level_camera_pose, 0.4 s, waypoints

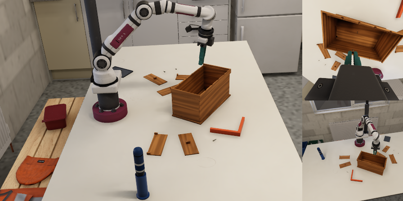R 182 746 1664, -13 98 12, -45 5 -89, 6. Camera 975, -4 49 87, 100 8 0
R545687666487598512455505411006

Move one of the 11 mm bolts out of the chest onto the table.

R531691631491600502482500402000
